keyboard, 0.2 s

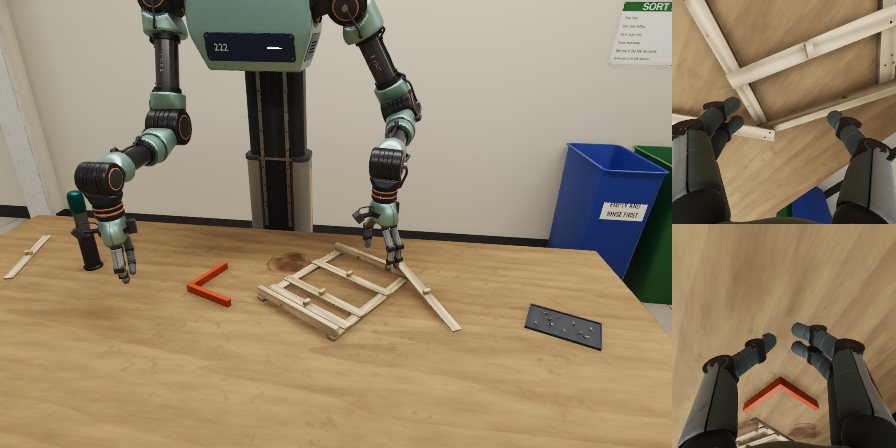R -483 535 852, 2 100 3, -31 -2 95, 16, tips 0 -17 145, 12 16 147, -12 16 147. L 116 523 938, -1 100 4, -46 -4 89, 96, tips 0 58 146, 12 -55 147, -12 -54 147. Base. Camera 605, 0 43 90, 100 -1 0

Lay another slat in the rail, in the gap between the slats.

L> d24 r7 s20 i1 q5 x13 thumb 0 -4 0 index 0 7 -1 middle 0 4 -2
